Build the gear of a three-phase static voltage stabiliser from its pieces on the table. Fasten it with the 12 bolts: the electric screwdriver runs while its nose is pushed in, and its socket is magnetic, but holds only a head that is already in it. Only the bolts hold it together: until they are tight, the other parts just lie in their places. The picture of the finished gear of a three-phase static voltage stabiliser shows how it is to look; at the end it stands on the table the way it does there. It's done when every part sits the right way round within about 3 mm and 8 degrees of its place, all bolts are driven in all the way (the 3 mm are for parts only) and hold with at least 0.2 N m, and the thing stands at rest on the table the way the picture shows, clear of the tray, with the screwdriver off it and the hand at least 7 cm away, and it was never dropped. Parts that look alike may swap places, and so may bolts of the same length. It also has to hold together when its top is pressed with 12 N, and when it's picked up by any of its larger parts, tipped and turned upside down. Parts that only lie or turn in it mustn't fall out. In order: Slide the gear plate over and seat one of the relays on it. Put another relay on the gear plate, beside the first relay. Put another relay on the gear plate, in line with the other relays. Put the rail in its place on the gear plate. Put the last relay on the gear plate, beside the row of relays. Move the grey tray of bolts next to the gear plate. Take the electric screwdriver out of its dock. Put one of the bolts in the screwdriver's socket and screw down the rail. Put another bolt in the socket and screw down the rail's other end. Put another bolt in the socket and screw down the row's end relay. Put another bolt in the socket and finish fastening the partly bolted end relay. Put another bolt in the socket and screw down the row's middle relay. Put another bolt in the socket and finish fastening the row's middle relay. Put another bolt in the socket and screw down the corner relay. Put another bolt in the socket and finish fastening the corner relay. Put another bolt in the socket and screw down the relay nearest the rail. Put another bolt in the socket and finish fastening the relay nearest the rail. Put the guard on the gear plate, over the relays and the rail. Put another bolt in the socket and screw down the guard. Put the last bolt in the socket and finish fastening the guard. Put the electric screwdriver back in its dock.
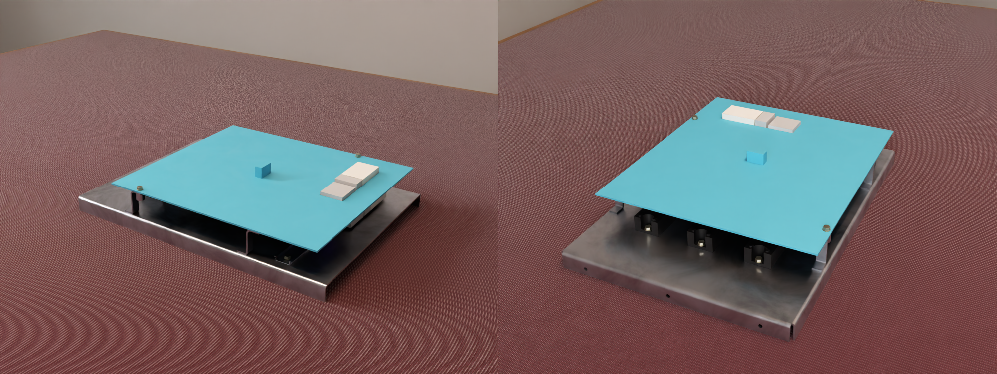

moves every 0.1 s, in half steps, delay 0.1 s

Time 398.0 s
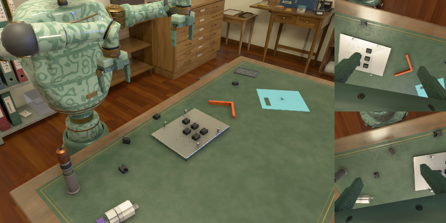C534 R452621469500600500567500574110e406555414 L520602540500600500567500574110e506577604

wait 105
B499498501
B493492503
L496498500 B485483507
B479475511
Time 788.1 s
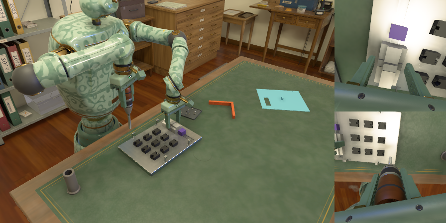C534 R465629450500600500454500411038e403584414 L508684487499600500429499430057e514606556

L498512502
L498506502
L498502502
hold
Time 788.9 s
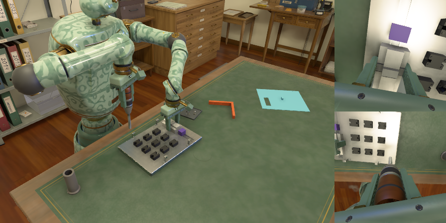C534 R465629450500600500454500411038e403584414 L508686487500600500429500430047e514608555

L498498502500498500490
L498498502500500500490
L498498500
hold
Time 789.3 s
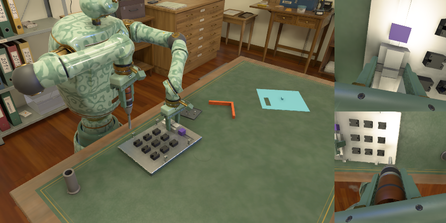C534 R465629450500600500454500411038e403584414 L508686487500600500429500430047e514608556

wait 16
L500500502
L502500502
hold
hold
L500502500
hold
hold
hold
hold
hold
hold
hold
hold
hold
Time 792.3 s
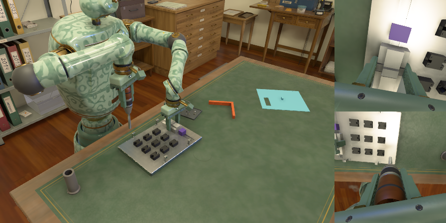C534 R465629450500600500454500411038e403584414 L508686487500600499429500430047e514608556

hold
hold
hold
hold
L498500500
hold
hold
L498500502
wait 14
L498498500500502500500
hold
hold
L500498502
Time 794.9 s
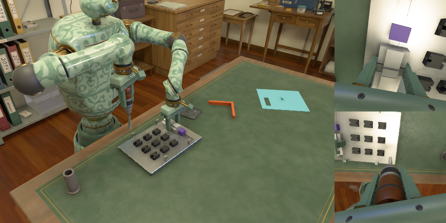C534 R465629450500600500454500411038e403584414 L508686487500600499428500430047e514608556

hold
hold
hold
hold
hold
hold
hold
hold
hold
hold
hold
hold
hold
L498498502500498500500
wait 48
L500498500500500500514
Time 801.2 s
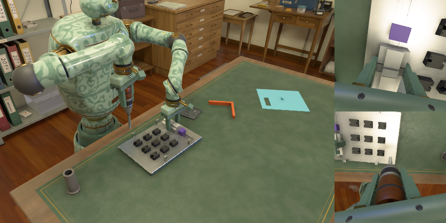C534 R465629450500600500454500411038e403584414 L508686487500600499429500430047e514607556

L500498500500500500511
L498498502
hold
L500496500
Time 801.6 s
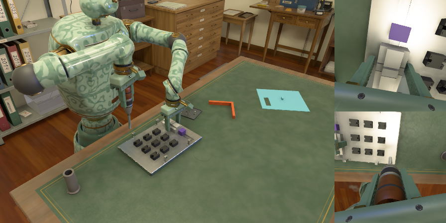C534 R465629450500600500454500411038e403584414 L508686487500600500429500430058e514607556

L498486500
L496474500
L496454500
L500440504500500500485
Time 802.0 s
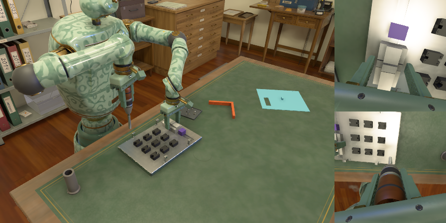C534 R465629450500600500454500411038e403584414 L508681487500600499429500430058e514604556

L510444521500504500500
L521456542500510500473
L529474567500514500500
L533490585502518500493
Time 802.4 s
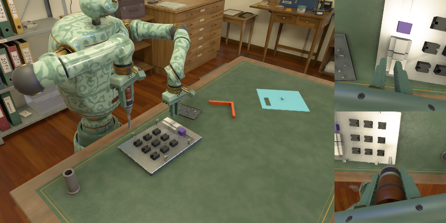C534 R465629450500600500454500411038e403584414 L512671496500600499424500434016e519596566

L535504591502520502500
L537514591502520502500
L541520594502520500500
L541522592500520500500
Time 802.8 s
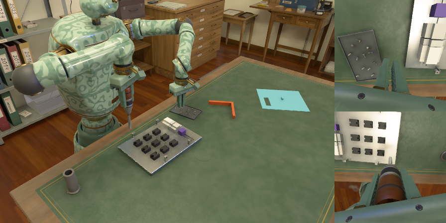C534 R465629450500600500454500411038e403584414 L521674516500600500415500447007e524595585

L539532589500518500500
L534540581502516500500
L523546558502512500500
L511546533502508500500
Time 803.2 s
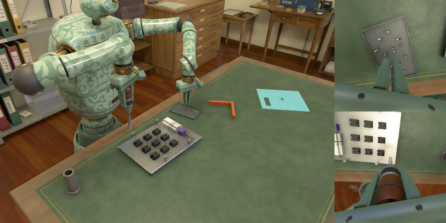C534 R465629450500600500454500411038e403584414 L528682532499600500409499458007e525599599

L503534512
L498522502
hold
hold
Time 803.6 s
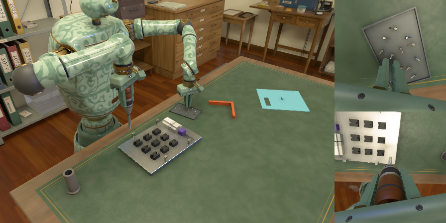C534 R465629450500600500454500411038e403584414 L529688534499600500409500459007e526602599

hold
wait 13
L500500500
L500504500
L500508500
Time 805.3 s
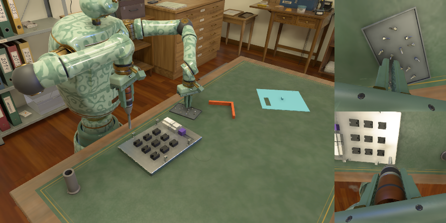C534 R465629450500600500454500411038e403584414 L529688534499600500409500459007e526602599

L500510500
L500508498
L500508500
L500508500
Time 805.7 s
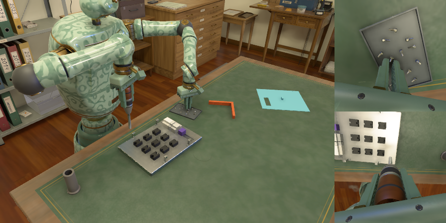C534 R465629450500600500454500411038e403584414 L529690533500600500409500459007e526604598

L500508500
L498506500
hold
L500498500
L498498500
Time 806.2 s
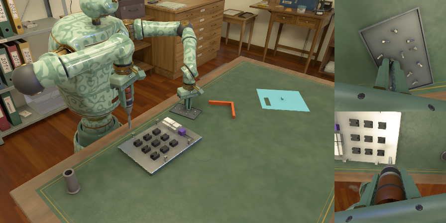C534 R465629450500600500454500411038e403584414 L529692533500600500409500459007e526604598

hold
hold
hold
hold
L500500502500500500493
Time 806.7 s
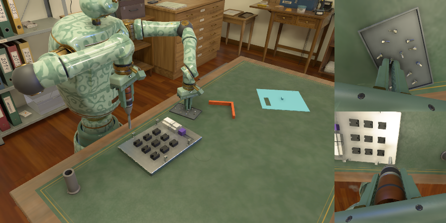C534 R465629450500600500454500411038e403584414 L529691533500600500409500459007e526604598

hold
hold
hold
hold
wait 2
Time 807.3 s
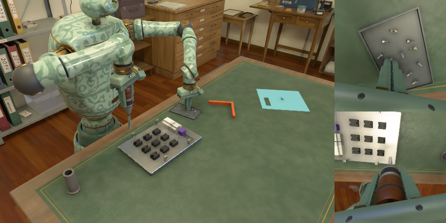C534 R465629450500600500454500411038e403584414 L529692533500600500409500459002e526604598

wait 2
R500496504 L498498500
R505494512 L498488500
R510494527 L500476500498500500500
R520494548 L498460500496502502500
R533494565 L494448496492506503500
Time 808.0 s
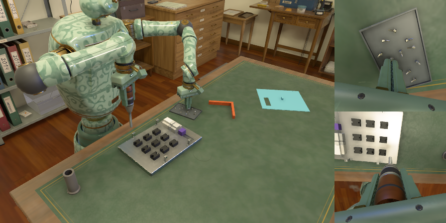C534 R467628454500600500454500411038e409583416 L529688533499600499409499459002e526602600

R540496575 L481452488477518510500
R544496582 L470462479463528515500
R544494582 L462472475452534518500
R542494580 L458476471444538520500
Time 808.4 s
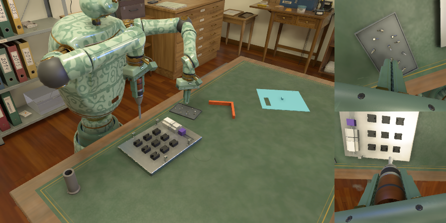C534 R476628471500600500454499411038e426581423 L524678530490597480404485476002e524603611

R542494582 L458476471440538517500
R543494584 L458474473439536513500
R543494584 L456474472437534511500
R542494582 L458476473435530507500
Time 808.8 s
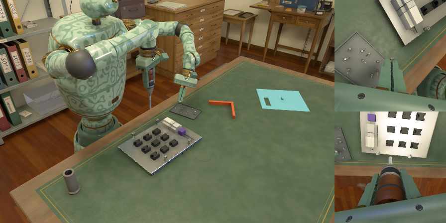C534 R486627489499600500454499411038e443579435 L515673523468578447405471514002e520615623

R544494580 L460480475433526505500
R546494582500500498500 L462480477432522503500
R544490580 L464482479432518499500
R538488571 L465484483436514499500
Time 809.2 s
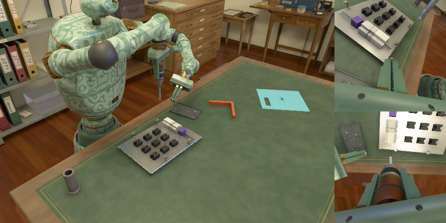C534 R496627507499600500454499411038e455578451 L507668518453544423412484544002e514630629

R526492550 L473490486452510500500
R516496529 L481494490470506500500
R507496513 L488498495486502501500
hold
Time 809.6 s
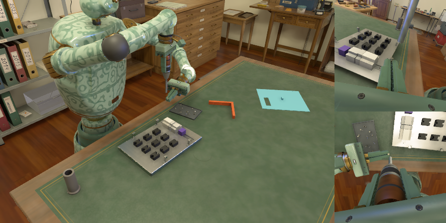C534 R502626516500600500454500411038e459577458 L502666516448520417415499553002e510640629

L498500500
hold
R498498500
hold
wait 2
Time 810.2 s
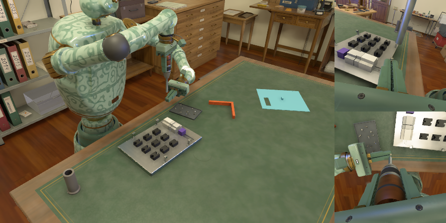C534 R502626516500600500454500411038e459577458 L501666516448519416415499553002e509640629

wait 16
L498498500
L498490502492500503500
L498480504483502509500
L498472502477502514500
L498470500475500516500
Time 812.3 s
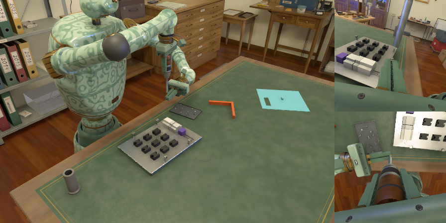C534 R502626516500600500454500411038e459577458 L501663516447507416415500553002e507644629

L498474500479500512500
L500482500485500507500
L500486500492498503500
L496490500e502496502
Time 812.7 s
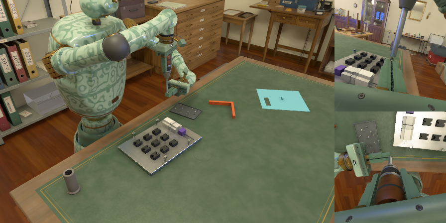C534 R502626516500600500454500411038e459577458 L501658516447493415415500553002e505648629

L494494500
L496496498
L496496498502502500500
L496496500504502498500
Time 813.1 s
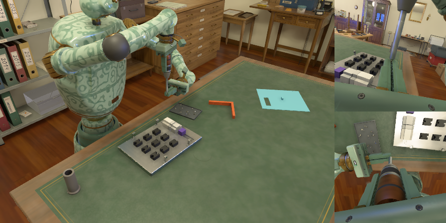C534 R502626516500600500454500411038e459577458 L501658516447494415415500553002e506647629

L498496500511500493500
L498498500519500487500
L500498502523500486500
L502496506525500484500
